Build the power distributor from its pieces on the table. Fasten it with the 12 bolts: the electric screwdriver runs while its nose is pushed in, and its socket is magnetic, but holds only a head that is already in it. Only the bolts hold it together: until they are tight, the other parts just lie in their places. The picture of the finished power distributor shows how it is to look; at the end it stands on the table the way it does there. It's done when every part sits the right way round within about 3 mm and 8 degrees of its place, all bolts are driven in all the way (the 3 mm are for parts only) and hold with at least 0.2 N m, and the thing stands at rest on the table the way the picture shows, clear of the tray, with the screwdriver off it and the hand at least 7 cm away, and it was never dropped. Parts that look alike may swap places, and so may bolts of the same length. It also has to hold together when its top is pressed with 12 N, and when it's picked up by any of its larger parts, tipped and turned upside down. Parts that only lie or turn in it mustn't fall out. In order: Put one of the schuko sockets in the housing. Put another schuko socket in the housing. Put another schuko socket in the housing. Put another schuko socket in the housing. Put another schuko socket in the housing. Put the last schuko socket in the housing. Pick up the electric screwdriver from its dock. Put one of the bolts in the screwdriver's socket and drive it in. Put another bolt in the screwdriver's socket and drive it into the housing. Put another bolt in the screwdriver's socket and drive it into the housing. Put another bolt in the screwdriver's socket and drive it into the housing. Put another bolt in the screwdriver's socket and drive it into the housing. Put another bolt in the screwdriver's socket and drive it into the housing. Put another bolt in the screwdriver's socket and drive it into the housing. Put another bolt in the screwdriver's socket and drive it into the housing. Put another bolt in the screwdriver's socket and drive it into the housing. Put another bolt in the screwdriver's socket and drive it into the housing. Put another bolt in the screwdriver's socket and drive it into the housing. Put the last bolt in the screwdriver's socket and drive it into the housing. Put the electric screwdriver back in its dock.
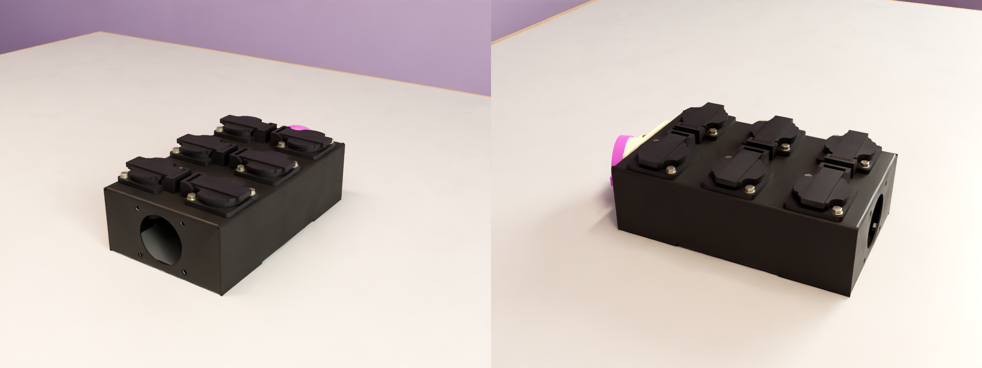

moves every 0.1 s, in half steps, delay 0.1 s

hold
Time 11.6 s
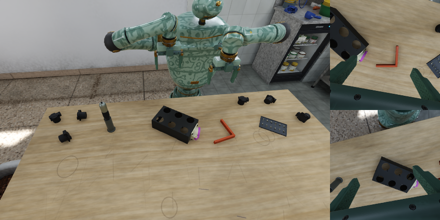C546 R509623443499600499599501511110e441592453 L572626416498600502599502511110e637579448

R501500502 L501498502
hold
hold
L500500500
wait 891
R497500499 L503500501
R489510494 L518506502499494498500
R479522485 L539514502500484494493
R466538473 L565524500498476490500
R454548465 L584530499499468487490
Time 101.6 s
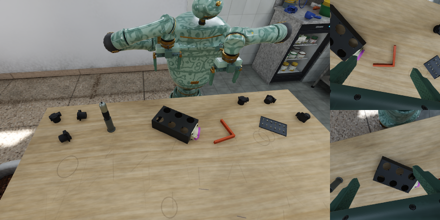C546 R506626441499600499599501511110e438595456 L578628416501600502598499518103e642578450

R445554459 L594534499499464487500
R442556456 L599534500499464486495
R442560456 L601536499499462486500
R441560454 L601536501500462485496e549512521
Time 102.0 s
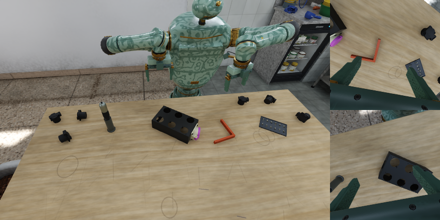C546 R493640431500600499599500511110e431602464 L601637416511599502588489546093e654579455

R441560454 L601536501500462485500
R442560456 L600536502500462485495
R447558459e489494521 L600536502498462484500
R452548461e496466517 L599536500498464484500e537516524
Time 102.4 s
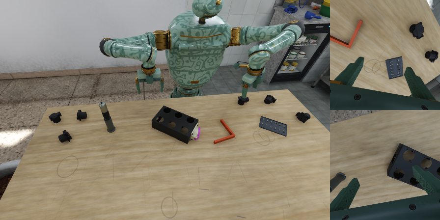C546 R482651422500600499599501511110e428605470 L620644417519598506573482566084e663582460

R463534472e498464512 L600536502499464486500
R476522482e500478506 L601538501499462486500
R487510490 L601532499493464483500e532518522
L600536502491466482494
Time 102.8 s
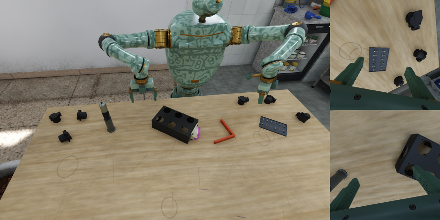C546 R476658417499600499599501511110e428600471 L641651417527596511549476584084e671585465

L601536499490466480500
L602532496488466481500
L601532499487468479500
L601534499487468479500
